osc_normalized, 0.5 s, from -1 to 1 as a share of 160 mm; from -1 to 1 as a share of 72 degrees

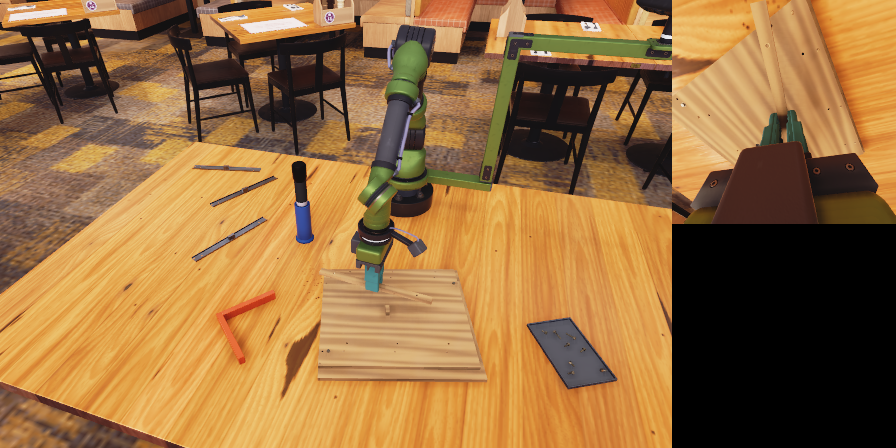R 413 19 67, 0 0 -100, -100 7 0, 13. Camera 1059 164 720, -75 -26 -60, -31 95 -2

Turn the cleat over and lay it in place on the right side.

[0.215, -0.245, 0.011, 0.000, 0.000, -0.440, 1.00]
